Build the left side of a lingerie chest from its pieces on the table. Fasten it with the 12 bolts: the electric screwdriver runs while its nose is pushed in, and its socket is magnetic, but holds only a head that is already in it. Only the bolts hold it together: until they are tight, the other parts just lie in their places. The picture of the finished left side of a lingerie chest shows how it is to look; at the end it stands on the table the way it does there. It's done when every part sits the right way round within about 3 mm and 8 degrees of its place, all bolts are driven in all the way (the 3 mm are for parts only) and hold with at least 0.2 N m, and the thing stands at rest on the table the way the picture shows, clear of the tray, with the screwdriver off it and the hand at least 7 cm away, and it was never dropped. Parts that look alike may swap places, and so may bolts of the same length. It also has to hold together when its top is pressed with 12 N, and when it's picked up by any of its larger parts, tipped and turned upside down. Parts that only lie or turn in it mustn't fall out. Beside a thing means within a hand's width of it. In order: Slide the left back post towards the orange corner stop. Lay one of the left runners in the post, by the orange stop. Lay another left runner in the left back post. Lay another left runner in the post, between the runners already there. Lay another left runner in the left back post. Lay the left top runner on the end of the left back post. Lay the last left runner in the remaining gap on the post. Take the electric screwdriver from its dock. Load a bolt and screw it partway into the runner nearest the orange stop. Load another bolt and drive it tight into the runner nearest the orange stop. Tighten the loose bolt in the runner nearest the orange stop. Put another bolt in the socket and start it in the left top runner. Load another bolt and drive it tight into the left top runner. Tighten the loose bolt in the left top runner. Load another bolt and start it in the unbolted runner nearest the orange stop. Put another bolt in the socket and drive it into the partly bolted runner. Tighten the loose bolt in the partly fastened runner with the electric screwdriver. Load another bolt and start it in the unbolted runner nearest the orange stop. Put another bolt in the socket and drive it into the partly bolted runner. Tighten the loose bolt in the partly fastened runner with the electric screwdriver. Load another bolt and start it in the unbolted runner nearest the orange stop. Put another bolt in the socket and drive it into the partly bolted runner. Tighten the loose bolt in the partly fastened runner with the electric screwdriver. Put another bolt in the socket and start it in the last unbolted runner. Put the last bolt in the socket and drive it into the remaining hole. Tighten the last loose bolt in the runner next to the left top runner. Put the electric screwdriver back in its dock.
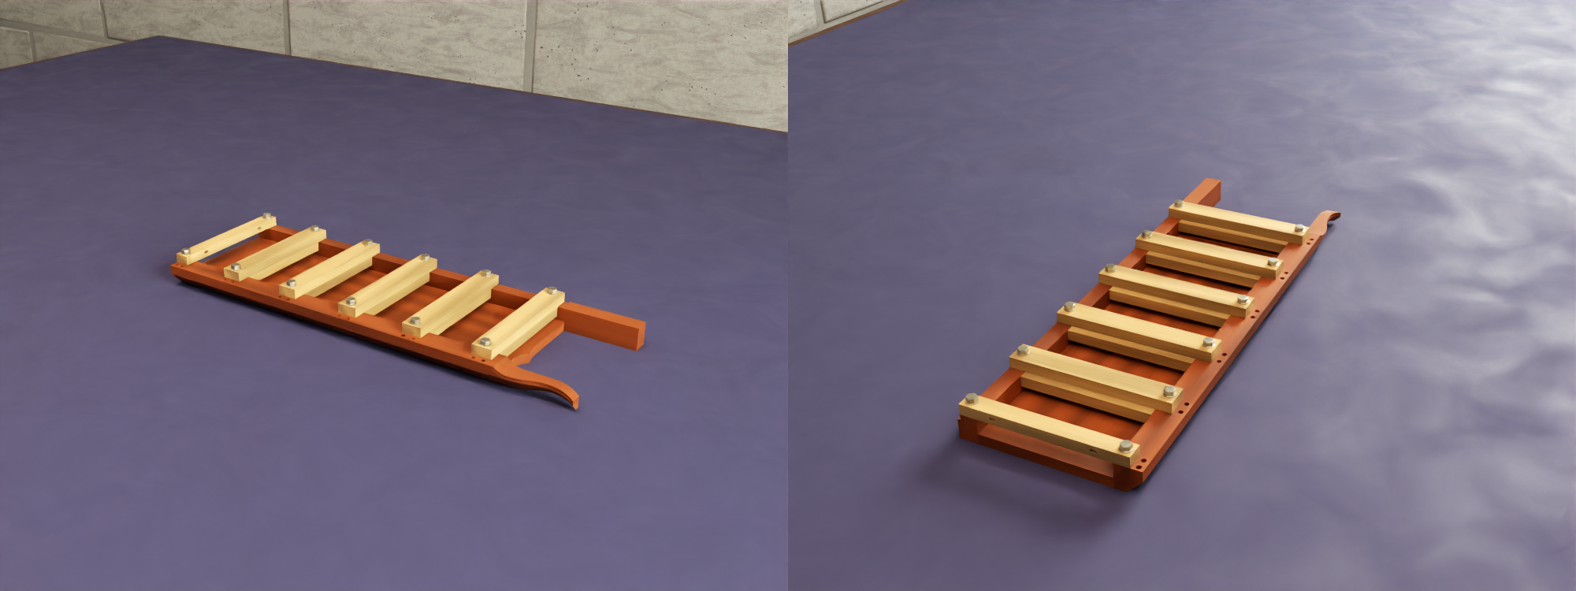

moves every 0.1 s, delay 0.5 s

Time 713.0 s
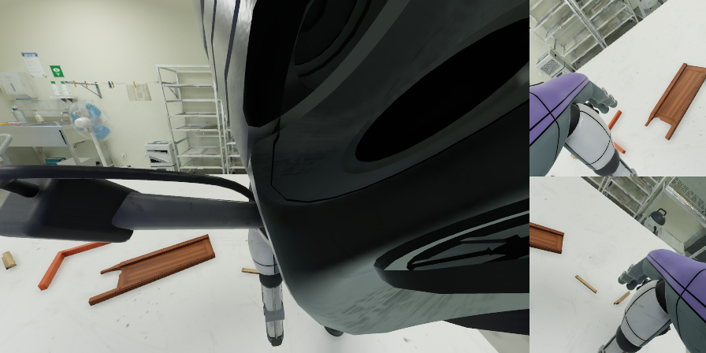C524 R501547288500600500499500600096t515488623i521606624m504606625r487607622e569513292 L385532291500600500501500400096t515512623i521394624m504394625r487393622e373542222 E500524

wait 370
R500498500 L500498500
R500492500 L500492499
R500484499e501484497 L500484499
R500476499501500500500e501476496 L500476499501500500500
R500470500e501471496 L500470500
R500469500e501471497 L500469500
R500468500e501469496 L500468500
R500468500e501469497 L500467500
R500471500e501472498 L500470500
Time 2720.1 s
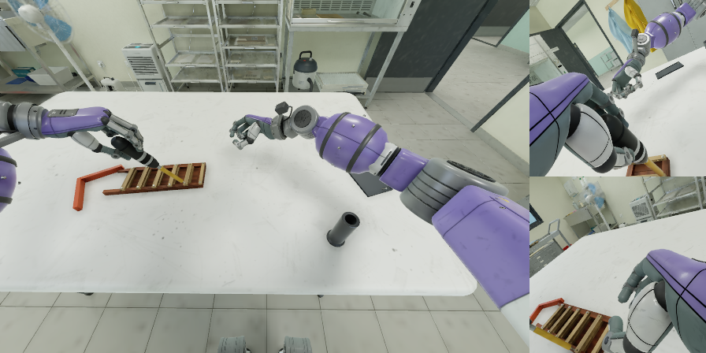C551 R475586354419549468464500593011t518529606i517565608m506544574r490540566e574562291 L421573330541590514421543457022t516475624i524438625m506439626r490457556e392573252 E500550

hold
hold
hold
Lt500478494
hold
hold
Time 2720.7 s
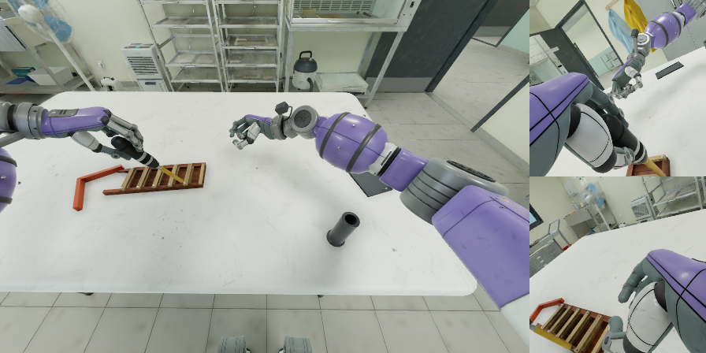C551 R475586354419549468464500593011t518529606i517565608m506544574r490540566e574562291 L421573330541590514421543457022t516475625i524438625m506439626r490457556e392573252 E500550

hold
hold
hold
hold
hold
Lt502478494
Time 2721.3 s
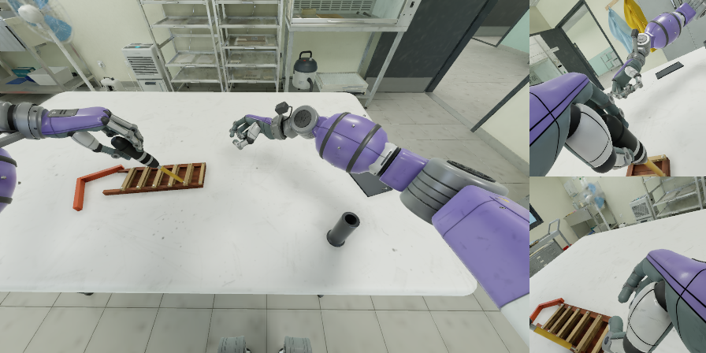C551 R475586354419549468464500593011t518529606i517565608m506544574r490540566e574562291 L421573330541590514421543457022t515475625i524438625m506439626r490457556e392573252 E500550

hold
hold
hold
hold
hold
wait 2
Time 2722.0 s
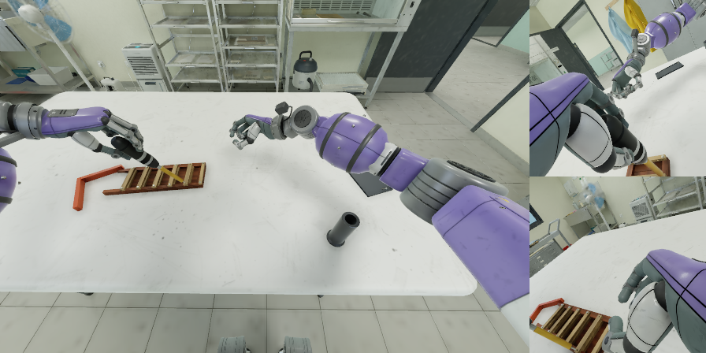C551 R475586354419549468464500593011t518529606i517565608m506544574r490540566e574562291 L421573330541590514421543457022t515475625i524438625m506439626r490457556e392573252 E500550

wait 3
L499500499
L499501499
hold
L499501500
L499502500
L500502500
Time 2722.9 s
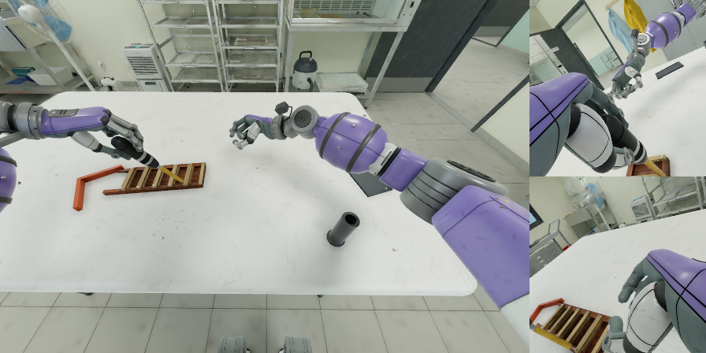C551 R475586354419549468464500593011t518529606i517565608m506544574r490540566e574562291 L421573330541590514421543457022t515475625i524438625m506439626r490457556e392573252 E500550

L500501500
hold
hold
hold
hold
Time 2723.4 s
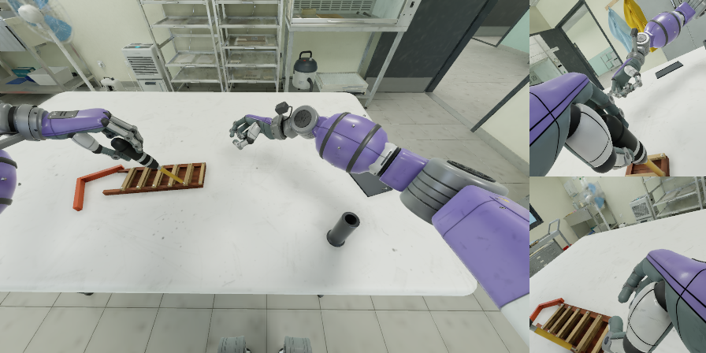C551 R475586354419549468464500593011t518529606i517565608m506544574r490540566e574562291 L421575330541590514421543457022t515475625i524438625m506439626r490457556e392573251 E500550

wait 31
Li498510496
hold
hold
L504498502498500503500i498510497
L511495506496499508500
L517493510494500511500
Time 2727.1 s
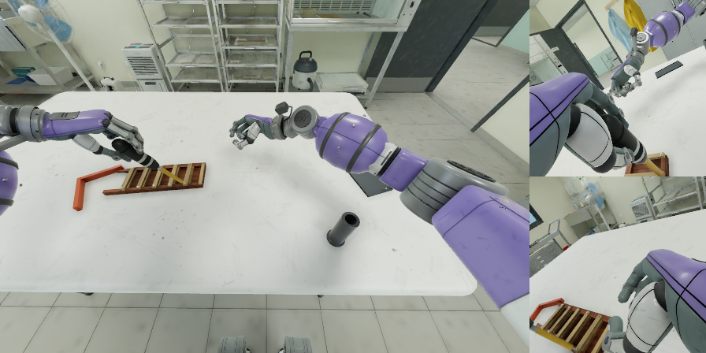C551 R475586354419549468464500593011t518529606i517565608m506544574r490540566e574562291 L421575330541590514421543457022t515475625i524438625m506439626r490457556e392573251 E500550

L520494510494500512500
L521495511494500512500
L521496510494500512500
L520497511493500512500t501477493
L521498511493500512500
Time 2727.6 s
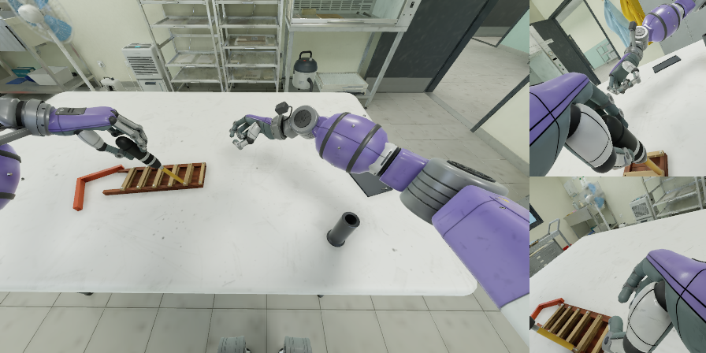C551 R475586354419549468464501593011t518529606i517565608m506544574r490540566e574562291 L423574332535593511418536455022t515476625i523438625m506439625r490457556e392572253 E500550

L516499509495500509500
L508499505498500505500
L502499501
hold
hold
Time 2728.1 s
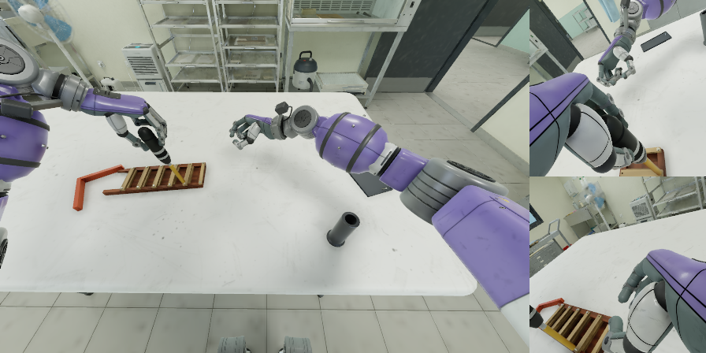C551 R475586354419549468464501593011t518529606i517565608m506544574r490540566e574562291 L433573337514599499413512453022t515475625i523438625m506439625r490457556e395565265 E500550

hold
hold
hold
hold
hold
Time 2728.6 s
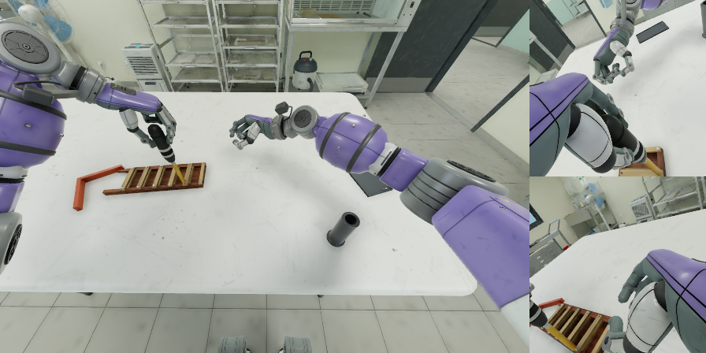C551 R475586354419549468464500593011t518529606i517565608m506544574r490540566e574562291 L436573339507600496412505453022t515475624i523438625m506439625r490457556e398563270 E500550

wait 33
L500500500
hold
L501500501
hold
L501502500
L500503499
hold
L500501500
hold
hold
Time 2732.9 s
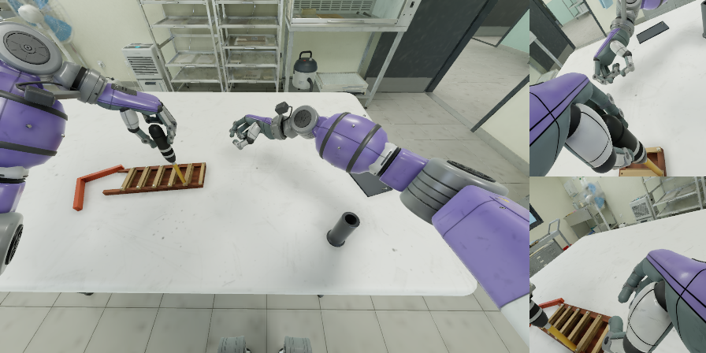C551 R475586354419549468464500593011t518529606i517565608m506544574r490540566e574562291 L436573339507600496412505453022t515475624i523438625m506439626r490457556e398563270 E500550

hold
hold
hold
hold
hold
hold
hold
hold
Lm500510496
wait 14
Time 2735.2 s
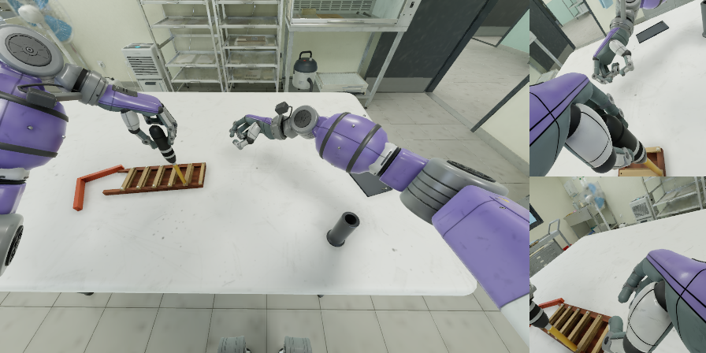C551 R475586354419549468464500593011t518529606i517565608m506544574r490540566e574562291 L436573339507600496412505453021t515475624i523438625m506439626r490457556e398563270 E500550

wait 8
L500502500
L500503500
L500504500
R500500500 L500505500
L500505500
L500505501t502478494
L499505501
hold
hold
L500504500
hold
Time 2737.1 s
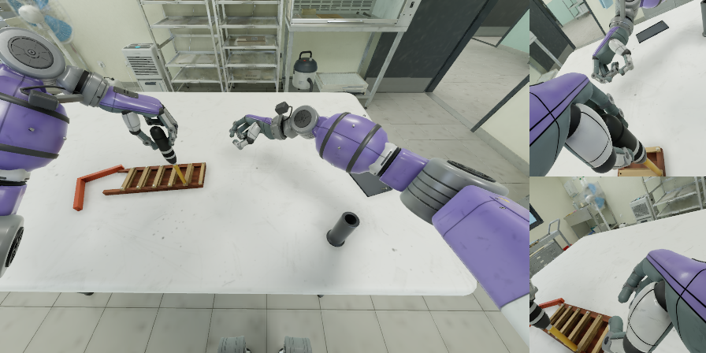C551 R475586354419549468464500593011t518529606i517565608m506544574r490540566e574562291 L436574339508600496412505453021t515475624i524438625m506439626r490457556e398564270 E500550

hold
Lt501478494
hold
hold
hold
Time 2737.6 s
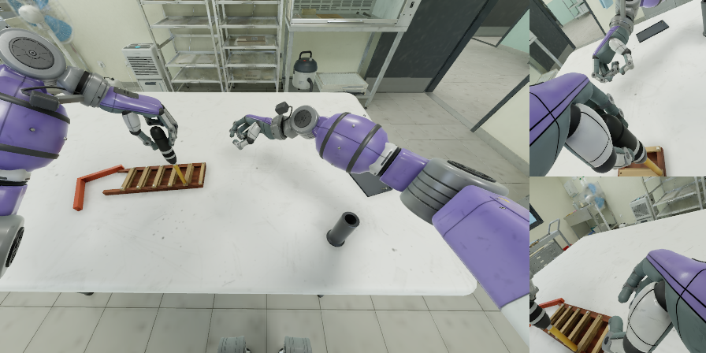C551 R475586354419549468464500593011t518529606i517565608m506544574r490540566e574562291 L436574339508600496412505452021t515475624i524438625m506439626r490457556e398564270 E500550

hold
hold
hold
hold
hold
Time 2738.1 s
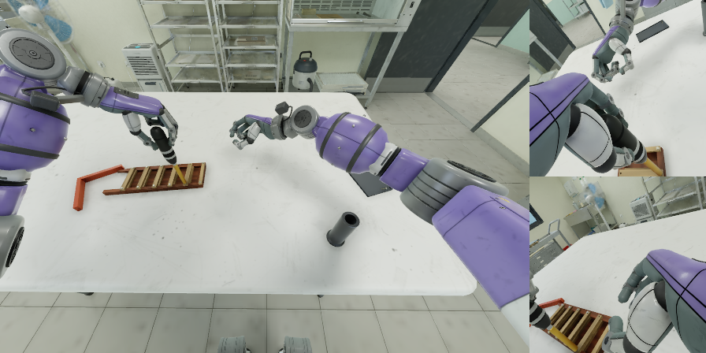C551 R475586354419549468464500593011t518529606i517565608m506544574r490540566e574562291 L436575339508600496412505452021t515475624i524438625m506439626r490457556e398564270 E500550

hold
L500501500
L500499500
L500499500
hold
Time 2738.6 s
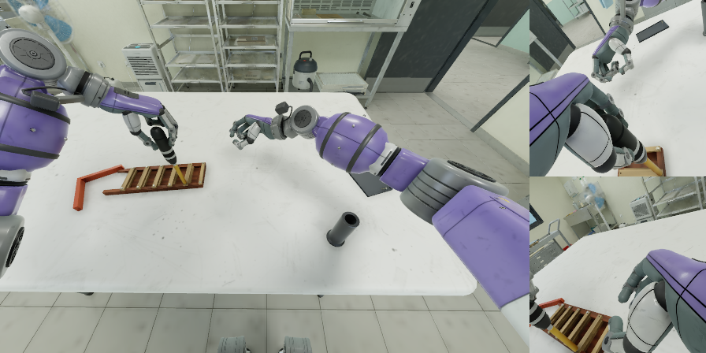C551 R475586354419549468464500593011t518529606i517565608m506544574r490540566e574562291 L436575339508600496412505452021t515475624i524438625m506439626r490457556e398564270 E500550

hold
hold
Lt500478494
hold
hold
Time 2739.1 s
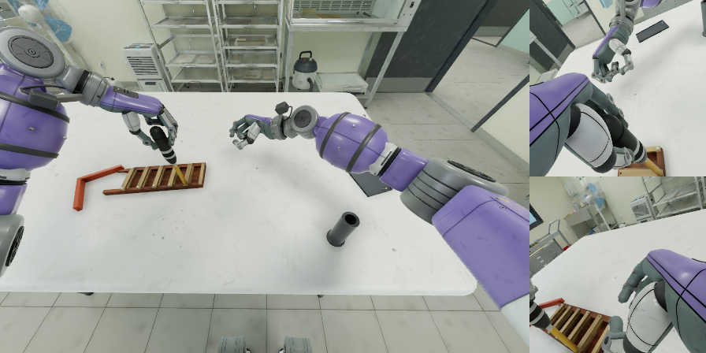C551 R475586354419549468464500593011t518529606i517565608m506544574r490540566e574562291 L436574339507600496412505453022t515475625i523438625m506439626r490457556e398564270 E500550

Lt502478493m500511495
hold
hold
Lt502478494
hold
hold
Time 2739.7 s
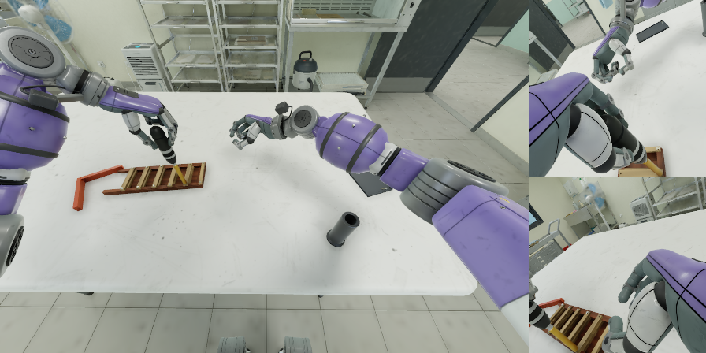C551 R475586354419549468464500593011t518529606i517565608m506544574r490540566e574562291 L436574339507600496412505453022t514475624i523438625m506439626r490457556e398564270 E500550

Li499509497
hold
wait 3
Lt503477494
hold
hold
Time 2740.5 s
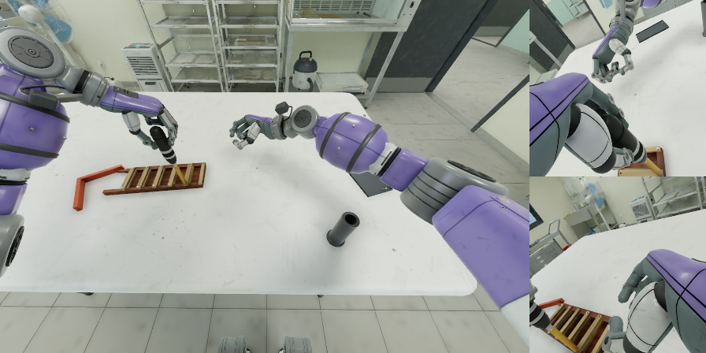C551 R475586354419549468464500593011t518529606i517565608m506544574r490540566e574562291 L436574339507600496412505453022t514475624i524438625m507439626r490457556e398564270 E500550

hold
hold
hold
hold
hold
hold
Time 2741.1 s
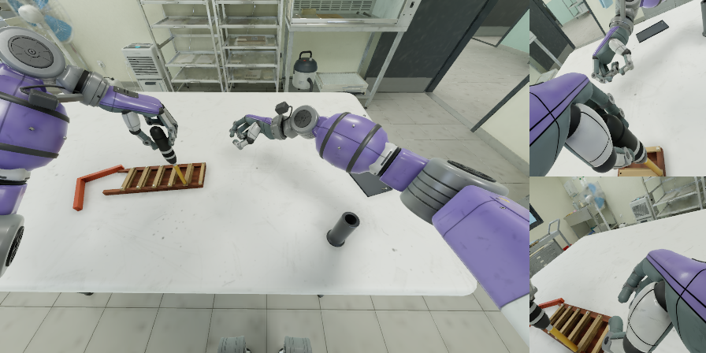C551 R475586354419549468464500593011t518529606i517565608m506544574r490540566e574562291 L436574339507600496412505453022t516475625i524438625m507439626r490457556e398564270 E500550

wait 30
L494500499501500496500
L482501499501500489500
L471502498502500483500
L468504497502500480500
L469506496502500479500
L469508496502500480500
L475506496502500484500
L486502498501500491500
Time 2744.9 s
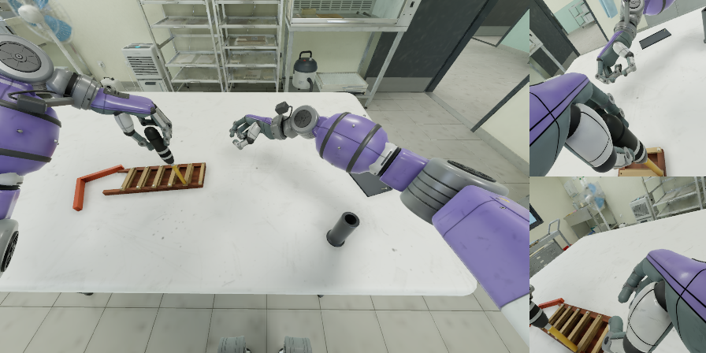C551 R475586354419549468464500593011t518529606i517565608m506544574r490540566e574562291 L430574338520598497413517453022t516475625i524438625m507439626r490457556e396565266 E500550

L497497500
L501494501
L501492500
L500490500
L500487499
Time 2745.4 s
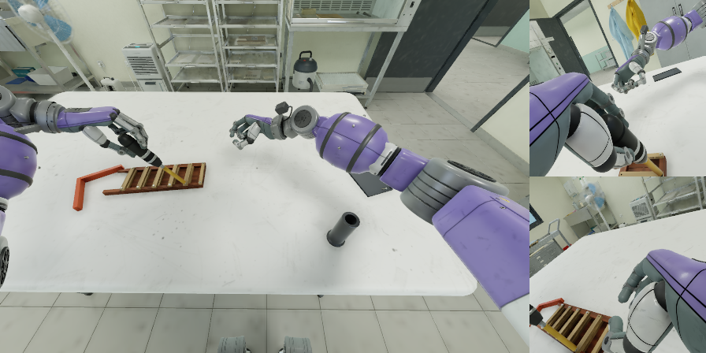C551 R475586354419549468464501593011t518529606i517565608m506544574r490540566e574562291 L418577337549587501423544454022t516475625i524438625m507439626r490457556e395568262 E500550

L500481500
L500477500
L499475501
L499479500
L499488500
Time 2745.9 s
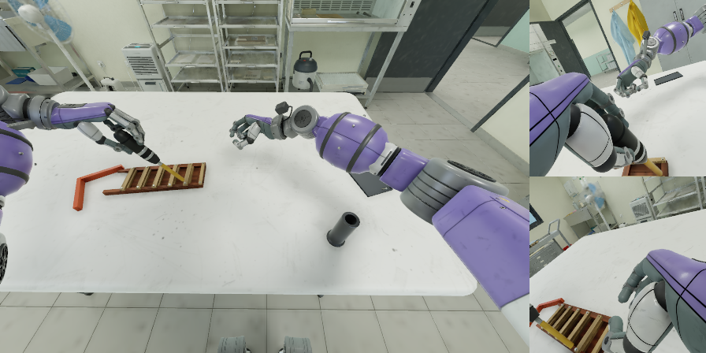C551 R475586354419549468464500593011t518529606i517565608m506544574r490540566e574562291 L419573337549587501423543454022t516475625i524438625m507439626r490457556e395567263 E500550

hold
hold
hold
hold
hold
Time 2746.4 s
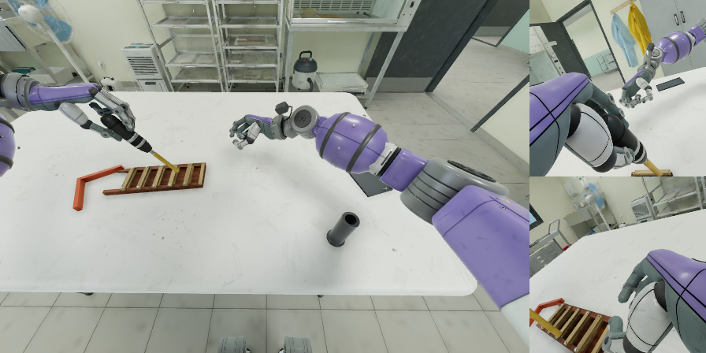C551 R475586354419549468464500593011t518529606i517565608m506544574r490540566e574562291 L418563337548588501423543454022t516475625i524438625m507439626r490457556e394563265 E500550

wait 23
Lt501477493
hold
hold
hold
hold
hold
hold
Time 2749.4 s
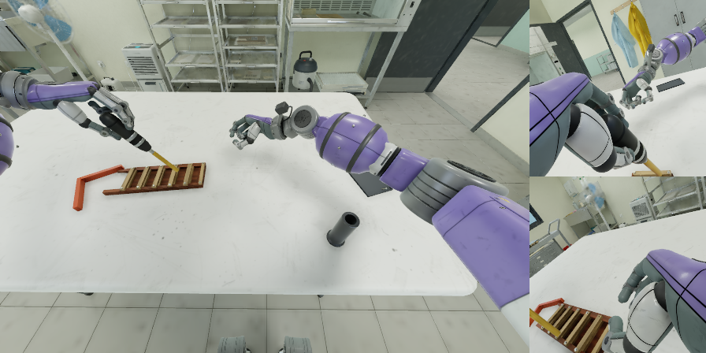C551 R475586354419549468464500593011t518529606i517565608m506544574r490540566e574562291 L418563337549587501423543454022t516475625i524438625m507439626r490457556e394563265 E500550

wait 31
R502500500500501500500t500503500i501497500
R512502497499503498500t500505500i501495500e514493498
R524503495498505496500i501495500
R536505492497508494500i500495500
R543507491496510492500i500495500
R549508490496512490500t500501500e541473484
R551509490495512489500t500502500
R551508490495513489500t500503500
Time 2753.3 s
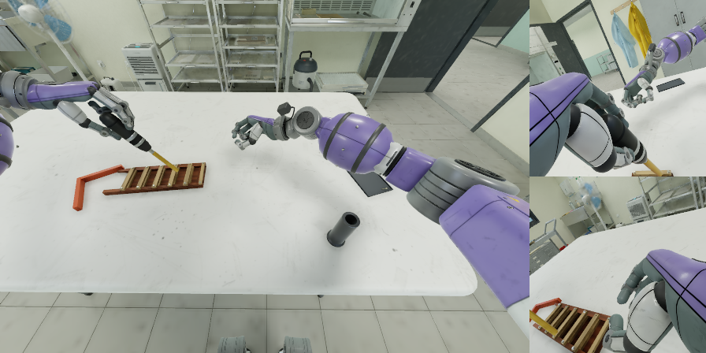C551 R480587353419551471468503595005t518532607i518561608m506544574r490540566e580560290 L418563337549587501423543454022t516475625i524438625m507439626r490457556e394563265 E500550

R549507491494514489500t500500499 Lm499510496
R547505490494514489500t500500499i500498499m500500499r500500499
R546504490495514488500m500500498r500500498e523486480
R546504490495514488500m500500497r500500497
R546505491495514488500
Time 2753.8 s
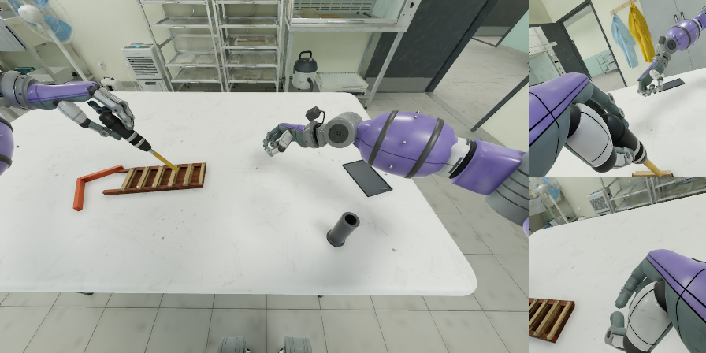C551 R505591349424562484490513599000t518535607i518557608m506544574r490540566e599549281 L418563337549587501423543454022t516475625i524438625m507439626r490457556e394563265 E500550

R545505492495514489500t500501500m500500498
R546505492495514488500r500500499
R547505492495514488500e512490483 Lt502478493
R546505492495514488500t500502501i500501501m500500502r500500503
R546505491495515488500
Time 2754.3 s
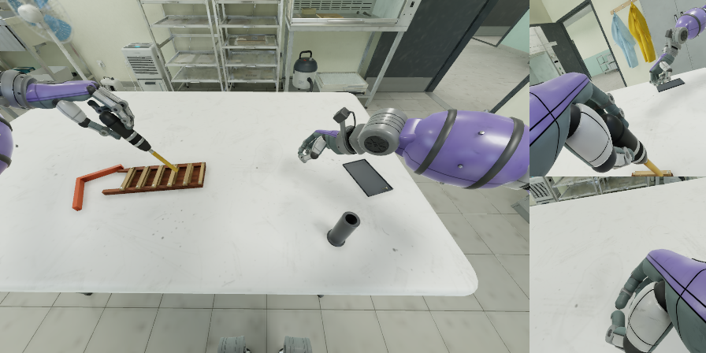C551 R533588343435576497520521596000t518535606i519555607m506544571r490541563e613537268 L421557337549587500422543455022t515475625i524438625m506439626r490457556e396557266 E500550

R546506491495515488500
R543505492495514489500i500501500m500500502 Lm500511495
R542506493495514489500
R542508493496515488500
R540509493496515488500e502497496 Lm499511495
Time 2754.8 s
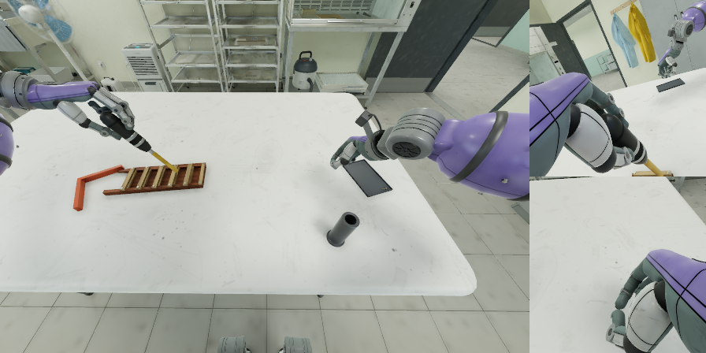C551 R555598341452588504547522585000t518537606i519555608m507544572r490540565e617539262 L418563337549587501423543454022t515475624i524438625m506439626r490457556e394563265 E500550

R538509491496515489500
R537509491496515489500
R535512491495515489500
R532513493496515489500
R527514495496514489500
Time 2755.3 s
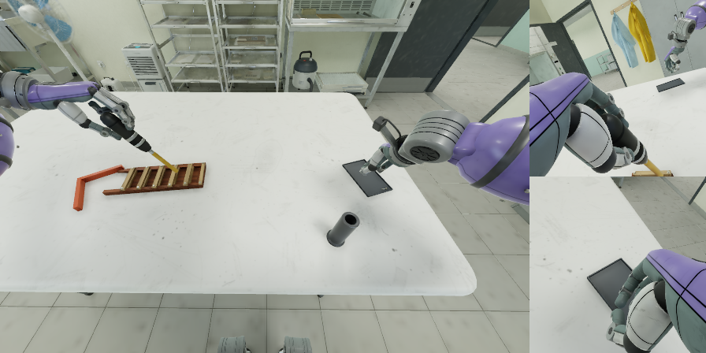C551 R577602337472596507572516568000t518538607i519556608m507544574r490540566e619538257 L418563337549587501423543454022t515475624i524438625m507439626r490457556e394563265 E500550

R523515495496514490500
R516515496497512492500e493504513
R511516497498510493500
R506515499498507495500
R502514500499504497500
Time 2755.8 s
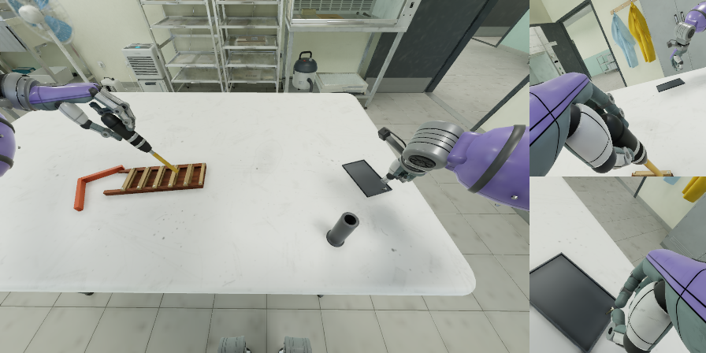C551 R596608333492600505589505546000t518538607i519556608m507544574r490540566e619540258 L418564337549587501423543454021t515475624i524438625m506439626r490457556e394563265 E500550

R500510500
hold
hold
hold
hold
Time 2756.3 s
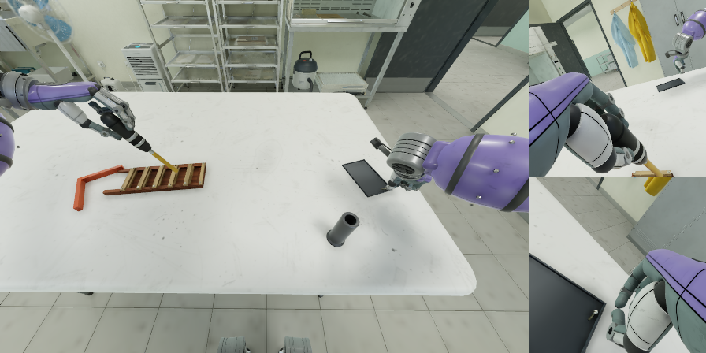C551 R601615331503600502595497531000t518538607i519556608m507544574r490540566e615543263 L418563337548587501423543454021t515475624i524438625m506439626r490457556e394563265 E500550

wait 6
R500501500
R502506501499501499500
R503511501
R503512501 L500499500
R502509500
R501506500
R500504500
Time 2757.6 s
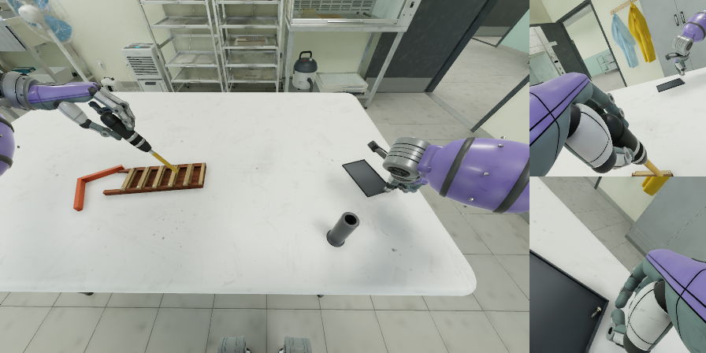C551 R601617331503600502595496531000t518538607i519556608m507544574r490540566e615543264 L418563337549587501423543454021t515475624i524438625m506439626r490457556e394563265 E500550

hold
hold
hold
hold
hold
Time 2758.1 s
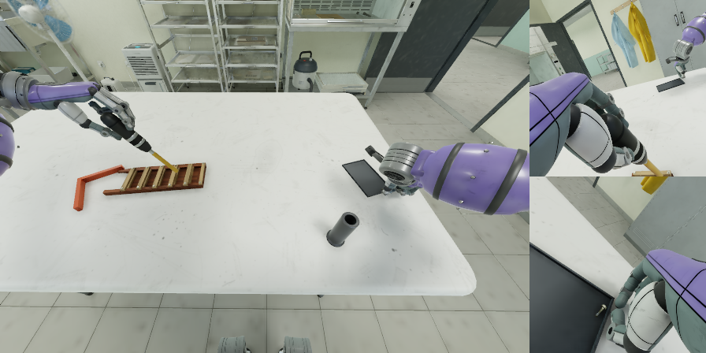C551 R602621332504600501595496530000t518538607i519556608m507544574r490540566e614545265 L418563337549587501423543454021t515475624i524438625m506439626r490457556e394563265 E500550

hold
R500500502
R499500504
R498500505
R498500505
R499500505
R499500506
R499500506
R498500506
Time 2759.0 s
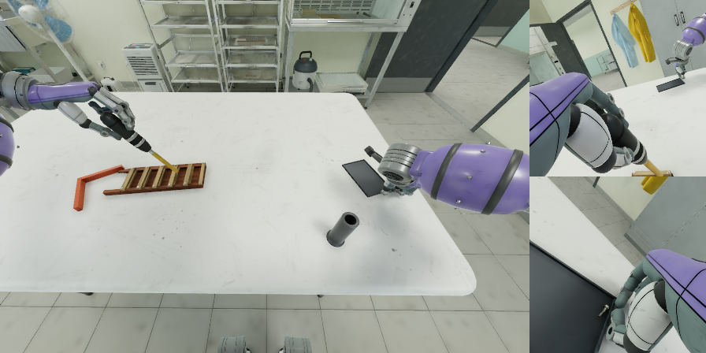C551 R602622333504600501595496530000t518538607i519556608m507544574r490540566e613546266 L418563337548587501423543454021t515475624i524438625m506439626r490457556e394563265 E500550

R498500505
R499500505
R500500504
Li498510497
hold
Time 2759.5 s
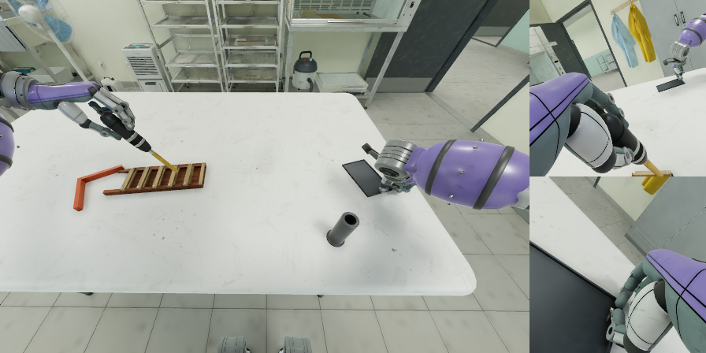C551 R602622335504600501595496530000t518538607i519556608m507544574r490540566e612546267 L418563337548587501423543454021t515475624i524438625m506439626r490457556e394563265 E500550

hold
hold
hold
R500498499
R500495498
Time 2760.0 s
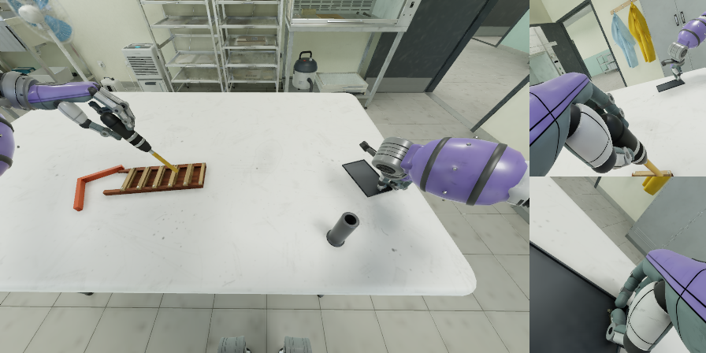C551 R601622338504600501595496530000t518538607i519556608m507544574r490540566e611547269 L418563337548587501423543454022t515475624i524438625m506439626r490457556e394563265 E500550

R500491498 Li498511496
R501489498
R501489495
R501490492e506492495
R500491490
R500492490
R500494494
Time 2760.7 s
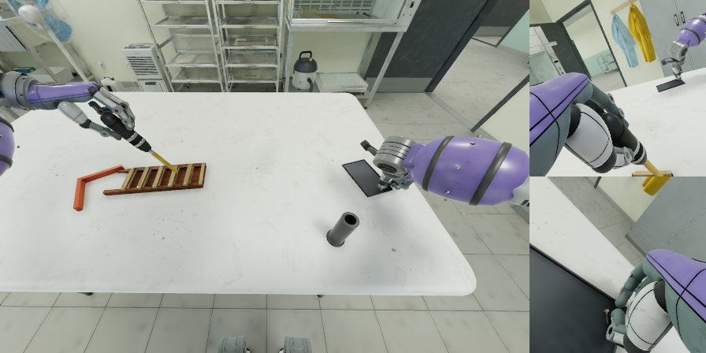C551 R601619337504600501595496530000t518538607i519556608m507544574r490540566e612545268 L418563337549587501423543454021t515475624i524438625m506439626r490457556e394563265 E500550

hold
Lt501478494
hold
hold
Lt502478494
